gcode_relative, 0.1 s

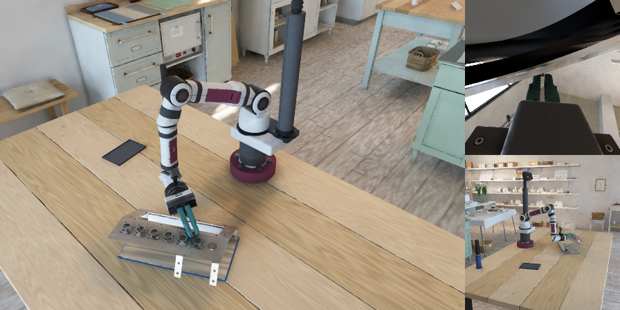R 429 154 127, 43 90 2, -90 42 11, 6. Camera 838 678 850, -59 -55 -59, -68 73 0

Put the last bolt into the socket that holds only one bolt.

G91 G1 X0.5 Y-0.3 Z-1.0 A0.0 B0.0 C0.0 S5.4
